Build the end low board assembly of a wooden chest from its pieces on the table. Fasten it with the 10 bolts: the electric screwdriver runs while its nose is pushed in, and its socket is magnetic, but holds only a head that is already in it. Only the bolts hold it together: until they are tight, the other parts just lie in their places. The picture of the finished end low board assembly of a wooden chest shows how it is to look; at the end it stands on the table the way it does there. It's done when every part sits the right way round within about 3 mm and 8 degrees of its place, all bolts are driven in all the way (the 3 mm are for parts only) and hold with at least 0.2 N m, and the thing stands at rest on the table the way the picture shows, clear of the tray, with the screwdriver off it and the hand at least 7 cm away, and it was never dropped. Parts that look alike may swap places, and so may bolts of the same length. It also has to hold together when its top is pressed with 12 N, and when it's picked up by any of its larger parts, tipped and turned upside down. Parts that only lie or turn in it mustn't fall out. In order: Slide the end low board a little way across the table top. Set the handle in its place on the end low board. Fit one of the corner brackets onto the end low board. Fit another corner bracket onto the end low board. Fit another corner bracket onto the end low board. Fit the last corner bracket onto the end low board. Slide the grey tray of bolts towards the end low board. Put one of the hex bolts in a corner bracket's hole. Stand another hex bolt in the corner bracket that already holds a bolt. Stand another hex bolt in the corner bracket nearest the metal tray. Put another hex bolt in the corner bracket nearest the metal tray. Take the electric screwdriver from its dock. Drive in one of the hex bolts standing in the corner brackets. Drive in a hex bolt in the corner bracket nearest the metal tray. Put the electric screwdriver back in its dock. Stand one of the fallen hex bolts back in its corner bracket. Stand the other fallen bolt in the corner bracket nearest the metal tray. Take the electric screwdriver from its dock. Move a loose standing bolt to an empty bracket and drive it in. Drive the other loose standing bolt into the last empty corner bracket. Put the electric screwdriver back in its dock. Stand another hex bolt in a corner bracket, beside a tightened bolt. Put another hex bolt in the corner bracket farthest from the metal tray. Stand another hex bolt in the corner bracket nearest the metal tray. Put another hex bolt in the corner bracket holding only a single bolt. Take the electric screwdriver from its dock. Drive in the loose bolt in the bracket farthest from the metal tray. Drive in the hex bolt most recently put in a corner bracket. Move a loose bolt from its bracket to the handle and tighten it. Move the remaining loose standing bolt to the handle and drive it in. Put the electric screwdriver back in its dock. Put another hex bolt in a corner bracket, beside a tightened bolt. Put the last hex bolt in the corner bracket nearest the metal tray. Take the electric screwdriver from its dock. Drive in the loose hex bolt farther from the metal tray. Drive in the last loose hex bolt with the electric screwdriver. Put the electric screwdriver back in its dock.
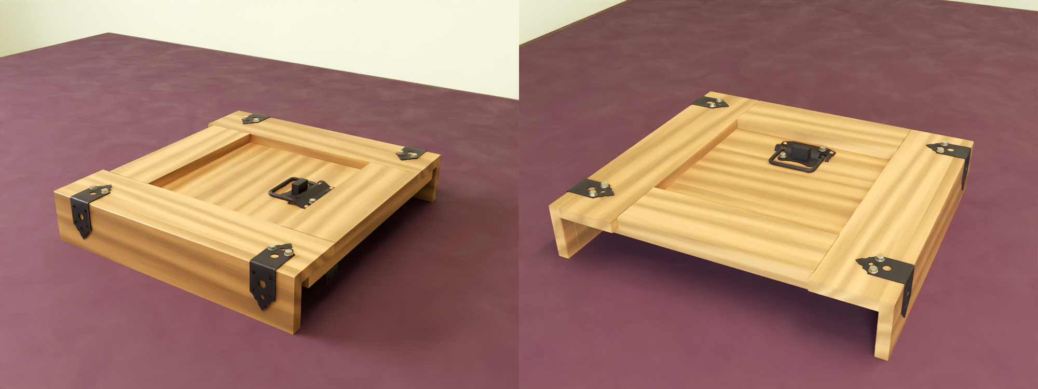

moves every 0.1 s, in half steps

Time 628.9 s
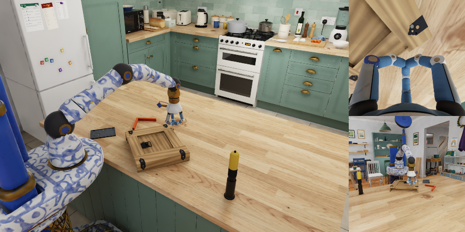C530 R503698571501600499572500569000t500489628i506501627m494501627e443599520

Rt500496505
hold
hold
hold
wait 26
R497504500500494500500
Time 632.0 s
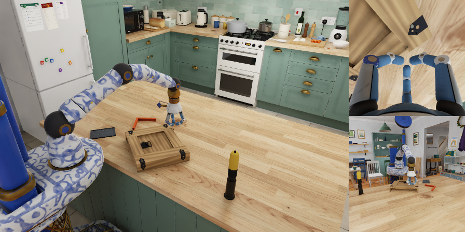C530 R503698571501600499572500570014t500485633i513507633m487507632e443599520

R491508503500484500500
R487512504500474500500
R484514504500468500500
R484516504500470503500
R486514502500474503500
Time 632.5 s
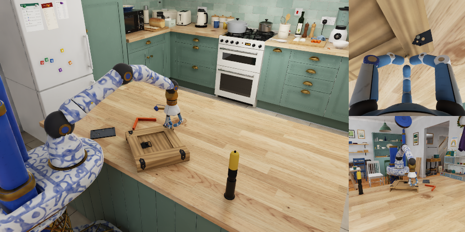C530 R498702573500600499553501585014t500485633i513507633m487507632e443599520

R490510504500480500500
R493508504500486500500
R496512501
R500514500
R500510500
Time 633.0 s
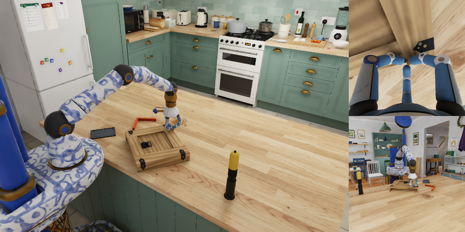C530 R497705574500600499546501589014t500485633i513507633m487507632e443601521

hold
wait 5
R500502500
R500504500
R501504499
R501504499
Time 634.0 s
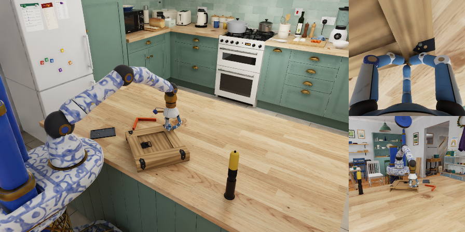C530 R497706573500600499546501589014t500485633i513507633m487507632e443601521

R500506500
R500506500
R500500500
hold
hold
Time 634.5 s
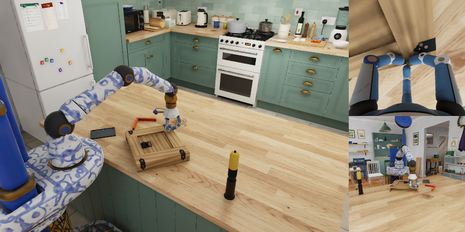C530 R497706573500600499546501589013t500485632i513507632m487507632e444602521

hold
hold
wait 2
Rt500502500i499499500m501499500
Rt500505500i496498500m504498500
hold
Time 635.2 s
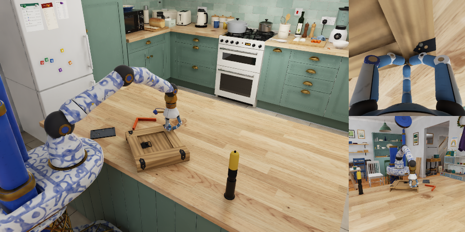C530 R497706573500600499546501589011t500487632i512507632m488507633e444602521

Rt500505500i496498500m504498500
Rt500504500i496498500m504498500
Rt500504500i496498500m504498500
Rt500499500i500499500m501500500
Rt500501498i498498497m503499497
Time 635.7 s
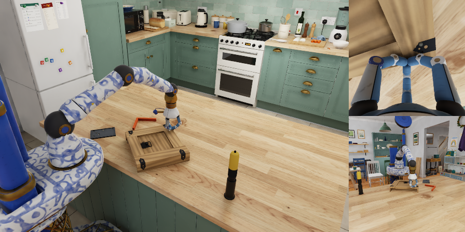C530 R497706573500600499546501589002t500492633i508505633m492504633e444602521

Rt500503497i496497496m504498496
Ri496498497
Rt500503499
Rm503498498
Ri496498497
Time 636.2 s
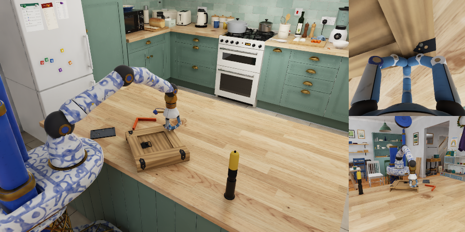C530 R497706573500600499546501589001t500493632i508505632m493504632e444602521

hold
hold
hold
hold
hold
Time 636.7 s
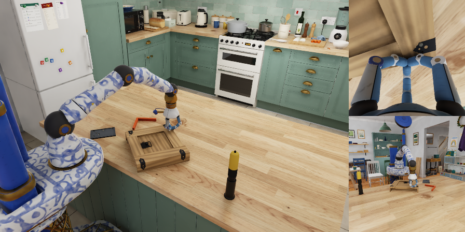C530 R497706573500600499546501589000t500493632i508505632m493504632e444602521

hold
R500496500
R500488500
R497476494i496498498
R493464484500502500500
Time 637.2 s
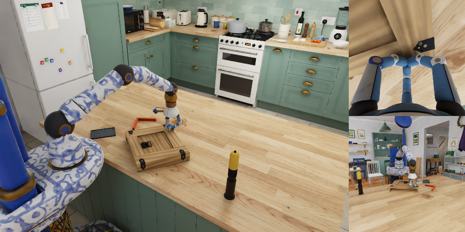C530 R497705573500600499546501589000t500493632i508505632m493504632e443600520

R487464463500504500500
R477476431500508500500
R469490408500512500500
R464498400500514500500
R463502398499514501500
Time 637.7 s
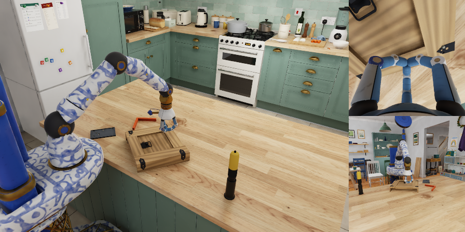C530 R491699555501600500553499585000t500493632i507504632m492504632e439583511

R463500398499514501500
R464502402499514501500i497498498
R468508413499512501500
R475520435499510501500
R487534466
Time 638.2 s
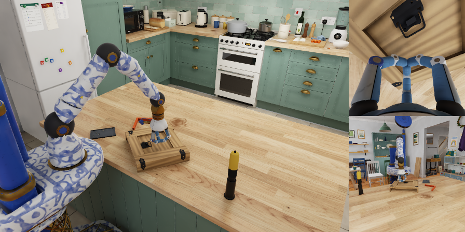C530 R483700532501600500562499579000t500493632i507504632m492504632e435572500

R496538490
R500530500
R501518501
R500512500
R500508500
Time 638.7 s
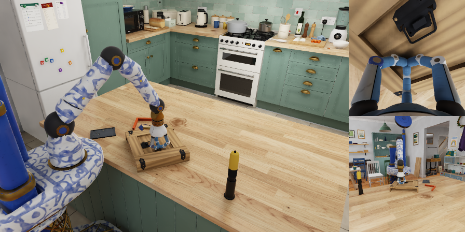C530 R482708529500600499563500578000t500493632i507504632m492504632e439576502

hold
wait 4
Ri498499499
Rt500501500i499500500m501500500
Rt500499500i501500500m499500500
Rt500498500i501501500m499501500
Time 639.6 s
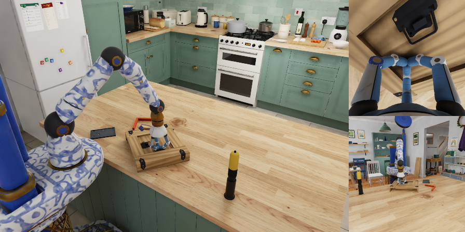C530 R482709529500600499563500578001t500492632i508505632m492504632e439576502

Rt500497500i502501500m498501500
Rt500497500i503502500m497502500
Rt500495500i504502500m496502500
Rt500495500m497502500
hold
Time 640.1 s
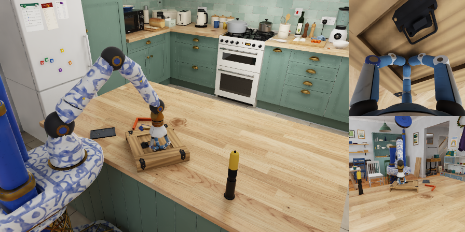C530 R482709529500600499563500578011t500487632i511507632m488506632e439576502

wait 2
Ri501500500
R500498500
R500492500
R500486500
R503482500500502500500
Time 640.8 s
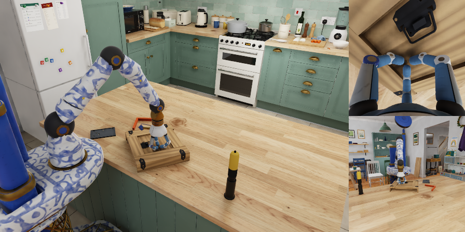C530 R482707529500600499563500578013t500485632i513507632m488507632e438576502

R504482499500506500500
R503488497500516500500
R502494496500526500500
R500496494500534500500
R502494493500542500500
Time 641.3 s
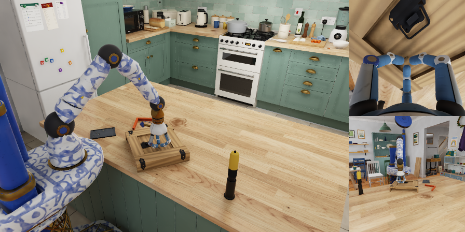C530 R483704528500600499576500565013t500485632i513507632m488507632e436574502

R503492492500548500500
R503490489500552500500
R503490489500554500500
R502490490500554500500
R502492490500550500500
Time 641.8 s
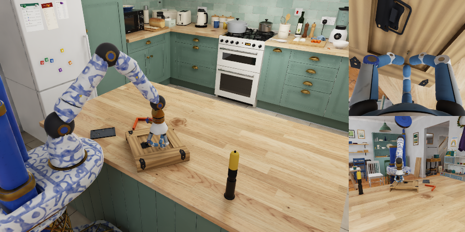C530 R485702524500600500597500523013t500485632i513507632m488507632e433573504

R502492493500546500500
R503494494500538500500
R502496496500532500500
R502496493500524500500
R502496496500518500500
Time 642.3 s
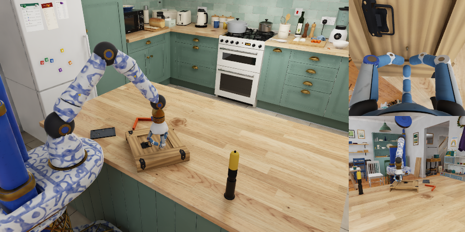C530 R485700521500600500599500489013t500485632i513507632m488507632e431572505

hold
hold
R499500501500500500500
hold
hold
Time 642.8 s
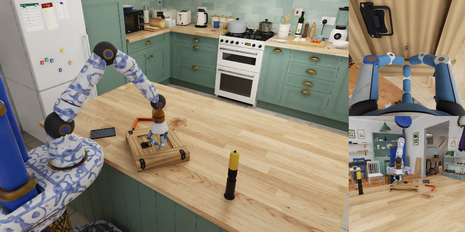C530 R485700521500600500599500485013t500485632i513507632m488507632e431572506

hold
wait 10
R499502501494500500500
R497508508486502497500
R494514514476502492500
R494516517471502489500i500501500m499501500
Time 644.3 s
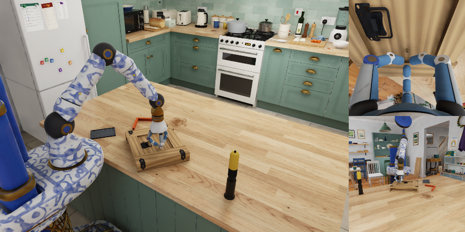C530 R485702522503599488599495484013t500485632i513507632m487507632e428575512

R494516517471502489500
R494514517472502491500
R495512513476502492500
R497512508483500494500
R498512504490500495500
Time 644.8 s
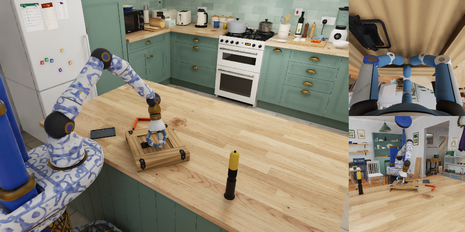C530 R484705524510594468598485485015t500485632i513508632m487508632e420584528

R499512501
R499508501
hold
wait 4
R500500500
R500504500
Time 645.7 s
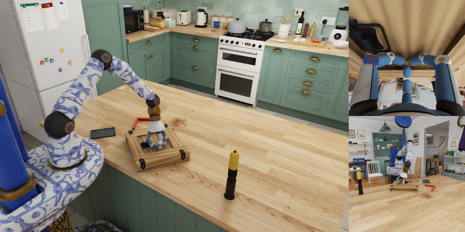C530 R484706524510594467598484485015t500485632i513508632m487508632e419586529

R500506500
R503504500
R503504500
R501506499
R500500500t500499501i501500501
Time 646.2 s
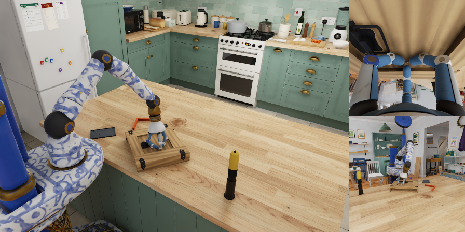C530 R484708524510594467598484485014t500485631i512508632m487508632e420587530

R500498500
hold
Rt500499501
hold
hold
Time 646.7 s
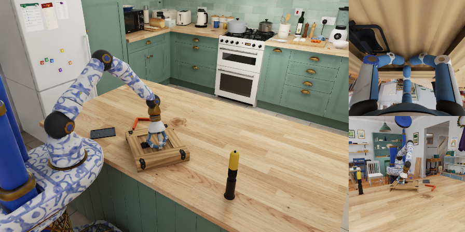C530 R484707524510594467598484485015t500485633i513508633m487508632e420587530

Rt500499501
Rt500504500i497498500m504498500
R500504500t500505500i496497500
Ri496497500m504497500
R499504499t500504500i496497500m504497500
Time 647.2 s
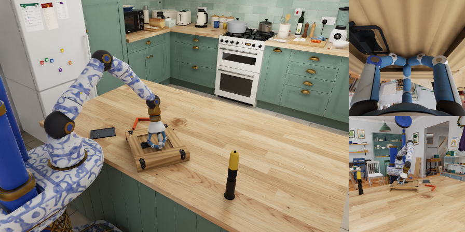C530 R484708525510594467598484485005t500490632i509505632m490506633e420587530

Rt500504500i496498500m504497500
Rt500504501i497498501m504498500
R501502499t500499500i500499500m501500499
Rt500501498i497498497m504498497
Rt500502497i496497496m505497496
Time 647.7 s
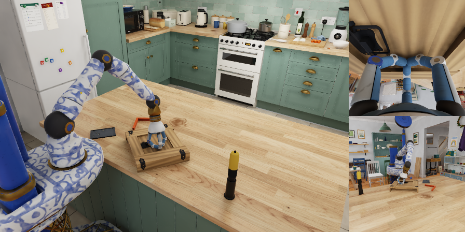C530 R484708524510594467598484485001t500491632i507504632m493504632e420587530

Rm504498497
Rm503498498
Rt500503498
hold
hold
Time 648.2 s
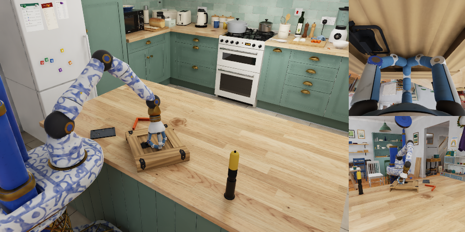C530 R484708524510594467598484485001t500491632i507504632m493504631e420587530

hold
hold
hold
Rm502498499
hold
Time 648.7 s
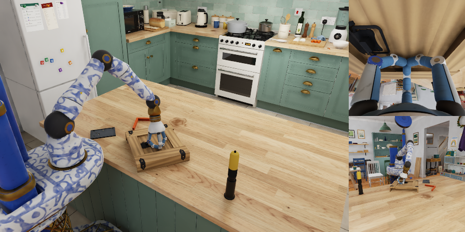C530 R484708524510594467598484485001t500491632i507504632m493504631e420587530

R500496500
R500490500
R500484497501500501500
R503480494504500502500t500503498
R503484492511500503500
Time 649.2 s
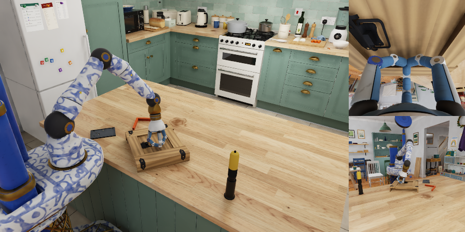C530 R484705524510594468598485484001t500492632i507504632m492504632e420584528

R505490490520498506500
R506496486528498509500t500503498i496497497m504498498
R508498482534498513500
R506498483532498511500
R505498487527498508500m503498498
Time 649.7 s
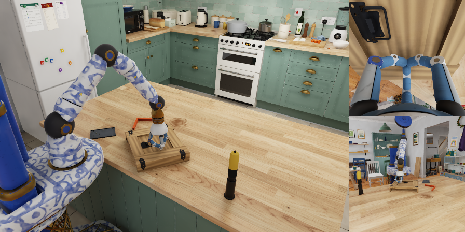C530 R485704522502600494599498484000t500492632i507504632m493504632e430576512

R503502489517498506500
R505504487
R505504487503500503500
R503502492
R503502492
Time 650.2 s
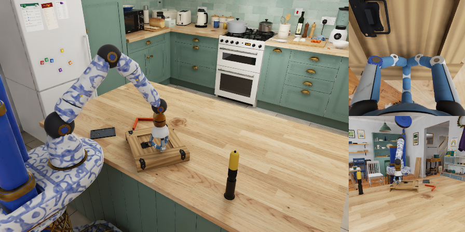C530 R486705519499600500599501485000t500492632i507504632m493504632e435575506

R502500493
hold
R500498497
R499496501
R497492506
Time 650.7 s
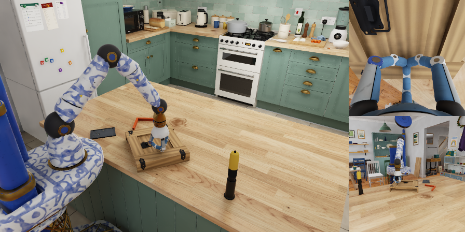C530 R486705519499600500599501484000t500492632i507504632m493504632e435575505

R498484518
R500478533501502499500
R504482557504508499500
R508490580508520500500
R512496595513526502500
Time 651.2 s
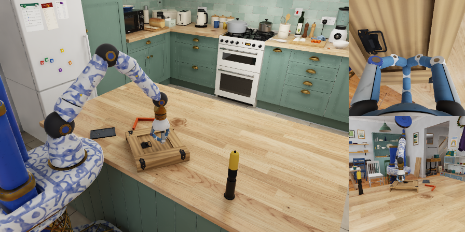C530 R487701533499600504597502475000t500492632i507504632m493504632e432575509

R515498601513528502500
R515500604514528501500
R515502607514528501500
R515502601514528501500
R515502593514526501500
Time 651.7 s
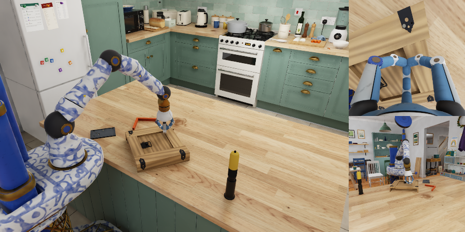C530 R491701560500599515587507451000t500492632i507504632m493504632e432584519

R513500575513522499500
R509498557510516499500
R504498534506510500500
hold
hold
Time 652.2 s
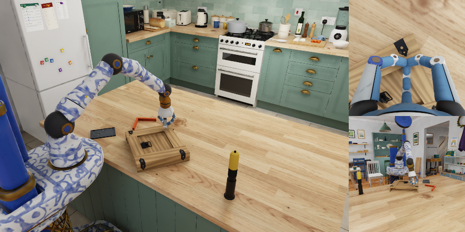C530 R492701571502598520582510443000t500492632i507504632m493504632e432589523

hold
R501500499501500499500
hold
hold
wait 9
R500500508
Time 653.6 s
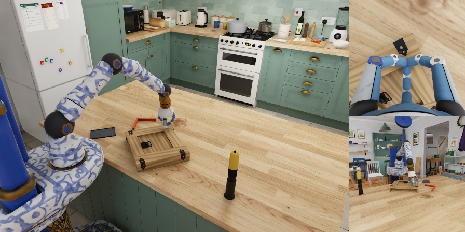C530 R493701570502598521582510443000t500492632i507504632m493504632e432589523

R501500516
R502504520
R502506520
R502504520
R501504518
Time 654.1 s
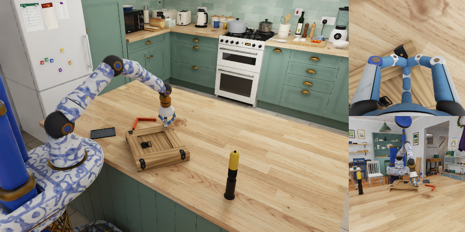C530 R493702575502598521582510443000t500492632i507504632m493504632e432592525

R500506511
R500506506
R499504501
hold
hold
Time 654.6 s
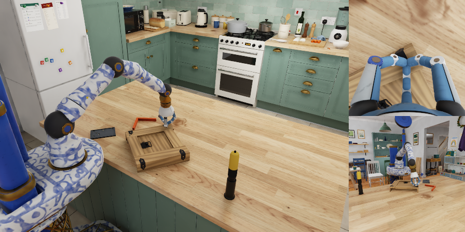C530 R493703577502598521582510443000t500492632i507504632m493504632e432593526

hold
hold
hold
R500500497
R500502497
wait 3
R500500500
R500502500
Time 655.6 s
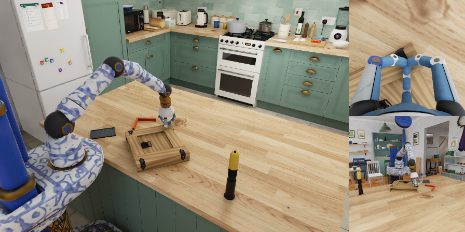C530 R493704577502598521582510443000t500492632i507504632m493504632e432593526

hold
Rm504499498
R500502500
hold
hold
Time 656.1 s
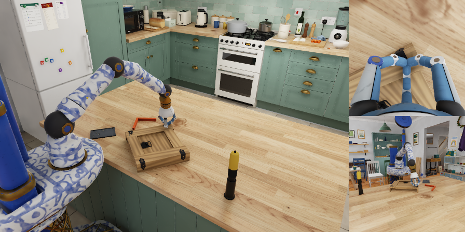C530 R493704577502598521582510443000t500492632i507504632m493504632e433594526

hold
R499500499
R499502499
hold
R500502500m503498498
R500500500
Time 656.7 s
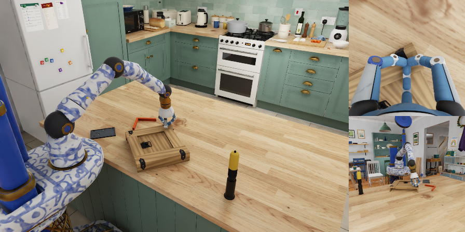C530 R493705577502598521582510443000t500492632i507504632m493504632e433594526

hold
hold
hold
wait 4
R500500500
hold
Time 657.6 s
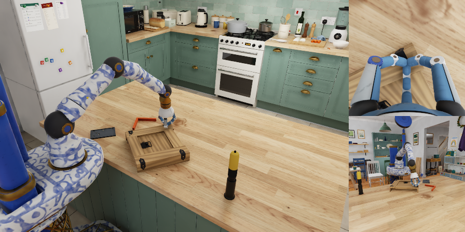C530 R493704577502598521582510443000t500492632i507504632m493504632e433594526

R500502500
hold
R501502501
hold
R500502500
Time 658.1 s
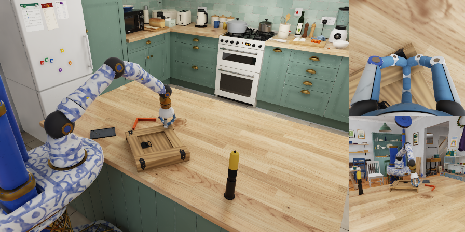C530 R493705577502598521582510443000t500492632i507504632m493504633e433594526

R497500500
R499500499
R499500499
R501502499
R500502500
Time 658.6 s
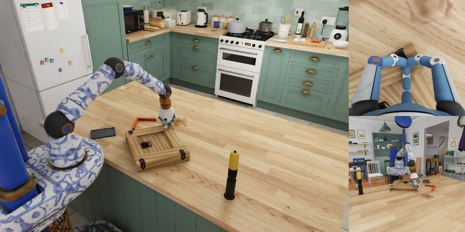C530 R493705577502598521582510443000t500492632i507503632m493504633e433594526

R500502500
Rt500503499
hold
hold
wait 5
R501500499
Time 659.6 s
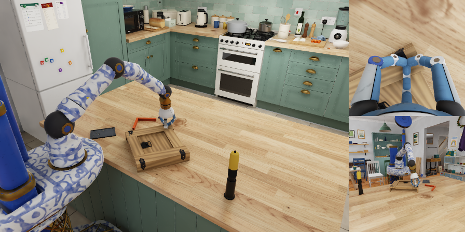C530 R493705577502598521582510443000t500492632i507504632m493504633e433594526

hold
R501502499
hold
R501500501
hold
